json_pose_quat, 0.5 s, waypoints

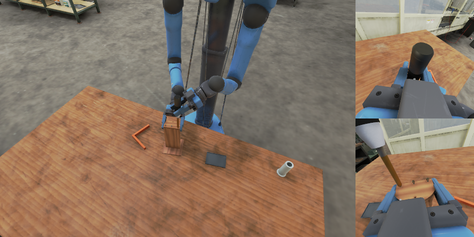R 549 -3 953, 91 27 -31, 28 -96 -1, 86. L 554 21 1104, 68 -61 -40, -67 -74 1, 35. Base. Camera 1073 289 1724, -59 -29 -76, -43 90 -1
{"right": {"position": [0.549, -0.003, 0.953], "rotation": [0.086, -0.800, -0.110, -0.583], "gripper": 0.086}, "left": {"position": [0.554, 0.021, 1.104], "rotation": [0.199, 0.783, -0.297, 0.508], "gripper": 0.035}, "base": [0.000, 0.000, 0.000]}

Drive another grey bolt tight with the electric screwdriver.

{"right": {"rotation": [0.088, -0.800, -0.108, -0.583], "gripper": 0.076}, "left": {"position": [0.562, -0.010, 1.122], "rotation": [0.199, 0.784, -0.297, 0.508], "gripper": 0.000}}
